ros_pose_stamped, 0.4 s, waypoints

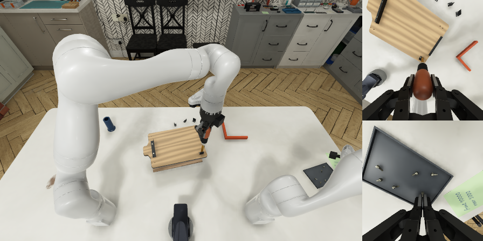R 213 -771 788, 0 0 -100, 73 -69 0, 2. L 312 -107 1034, 1 1 -100, 70 -72 0, 34. Camera -84 -1 1581, 63 -1 -77, -1 -100 0
right_pose: {position: {x: 0.2135, y: -0.7707, z: 0.7880}, orientation: {x: -0.918, y: -0.396, z: 0.001, w: 0.002}}
right_gripper: {position: 0.0016}
left_pose: {position: {x: 0.3118, y: -0.1071, z: 1.0340}, orientation: {x: -0.927, y: -0.376, z: -0.004, w: 0.002}}
left_gripper: {position: 0.0338}

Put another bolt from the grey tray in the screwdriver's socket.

right_pose: {position: {x: 0.2135, y: -0.7698, z: 0.7920}, orientation: {x: -0.918, y: -0.396, z: 0.002, w: 0.002}}
right_gripper: {position: 0.0000}
left_pose: {position: {x: 0.3111, y: -0.1105, z: 1.0314}, orientation: {x: -0.927, y: -0.376, z: -0.004, w: 0.002}}
left_gripper: {position: 0.0003}
